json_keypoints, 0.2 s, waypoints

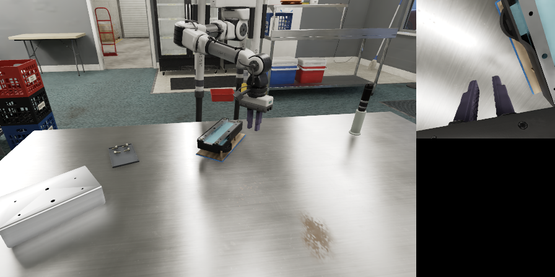R 770 -30 121, 1 0 -100, -76 -65 0, 22. Base. Camera 1584 -292 520, -88 10 -47, 12 99 -1
{"arm": {"points": [768.6, -29.3, 241.3, 785.4, -16.2, 121.4, 754.0, -43.3, 121.2]}, "base": [0.0, 0.0, 0.000]}

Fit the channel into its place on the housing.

{"arm": {"points": [768.9, -29.4, 241.0, 785.6, -16.3, 121.1, 754.2, -43.4, 120.9]}, "base": [7.6, -28.9, 0.000]}
